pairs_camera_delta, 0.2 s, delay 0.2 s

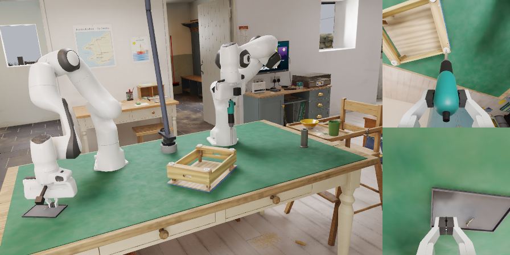R -560 312 1293, 5 96 26, -100 5 2, 2. L 193 -115 1549, 7 96 26, 70 -24 68, 35. Camera 650, -6 -96 -27

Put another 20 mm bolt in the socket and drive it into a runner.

R: position x=+0 y=+0 z=+0 grip=-2 | L: position x=-12 y=-7 z=-8 grip=-10
